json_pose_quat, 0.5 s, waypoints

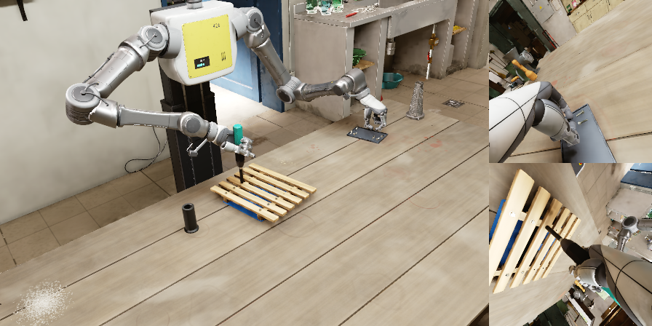R 581 -156 173, 87 41 -28, -50 72 -49, 0, tips 25 83 120, 25 78 91, 6 49 78, -12 46 76. L 580 490 39, 0 1 -100, -95 -31 -1, 0, tips 18 -40 122, 19 -62 124, 6 -47 80, -11 -44 71. Base. Camera 1603 -912 876, -71 50 -50, 61 79 -7
{"right": {"position": [0.581, -0.156, 0.173], "rotation": [0.598, -0.376, 0.708, -0.026], "gripper": 0.000, "thumb": [0.025, 0.083, 0.120], "index": [0.025, 0.078, 0.091], "middle": [0.006, 0.049, 0.078], "ring": [-0.012, 0.046, 0.076]}, "left": {"position": [0.580, 0.490, 0.039], "rotation": [0.004, -0.810, 0.587, 0.001], "gripper": 0.000, "thumb": [0.018, -0.040, 0.122], "index": [0.019, -0.062, 0.124], "middle": [0.006, -0.047, 0.080], "ring": [-0.011, -0.044, 0.071]}, "base": [0.000, 0.000, 0.000]}

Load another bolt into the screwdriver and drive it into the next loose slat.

{"right": {"position": [0.581, -0.158, 0.169], "rotation": [0.601, -0.375, 0.706, -0.027], "thumb": [0.028, 0.096, 0.109], "index": [0.025, 0.075, 0.090], "middle": [0.006, 0.049, 0.074], "ring": [-0.012, 0.047, 0.073]}, "left": {"position": [0.586, 0.479, 0.020], "rotation": [0.003, -0.784, 0.621, -0.003], "middle": [0.007, -0.046, 0.080]}}
